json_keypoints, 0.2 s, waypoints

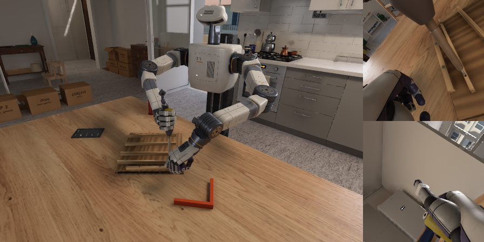R 678 208 255, 3 97 23, 97 -8 23, 0, tips 68 94 79, 22 50 89, 5 45 85, -11 42 81, -29 47 76. L 725 237 43, 0 0 -100, -76 65 0, 3, tips 17 -34 107, 19 -60 108, 6 -43 74, -10 -40 66, -21 -39 60. Base. Camera 1248 609 564, -74 -52 -43, -58 82 1
{"right": {"points": [675.1, 91.6, 227.5, 668.7, 209.2, 252.8, 688.1, 207.5, 257.4], "thumb": [67.7, 94.0, 79.2], "index": [21.8, 50.3, 89.1], "middle": [5.0, 45.2, 84.8], "ring": [-11.2, 41.8, 80.7], "little": [-28.8, 46.6, 76.2]}, "left": {"points": [724.2, 237.0, 163.0, 715.9, 244.5, 42.9, 733.4, 229.7, 43.0], "thumb": [17.4, -33.7, 106.8], "index": [18.5, -60.0, 108.2], "middle": [5.9, -43.5, 73.9], "ring": [-10.0, -40.0, 65.7], "little": [-21.2, -39.0, 59.6]}, "base": [0.0, 0.0, 0.000]}

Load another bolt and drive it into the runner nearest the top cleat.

{"right": {"points": [675.9, 92.3, 223.4, 669.2, 209.6, 249.7, 688.7, 208.1, 254.1], "thumb": [65.2, 94.7, 80.8], "index": [21.9, 48.7, 85.0], "middle": [5.1, 44.7, 79.0], "ring": [-11.3, 41.4, 75.4], "little": [-28.8, 46.6, 74.9]}, "left": {"points": [724.2, 237.1, 162.3, 716.1, 244.5, 42.3, 733.8, 229.9, 42.4], "thumb": [17.4, -33.6, 106.8], "index": [18.4, -59.9, 108.2], "middle": [5.8, -43.6, 74.1], "ring": [-10.0, -40.0, 66.4], "little": [-21.4, -39.0, 60.0]}, "base": [0.0, -0.2, 0.000]}
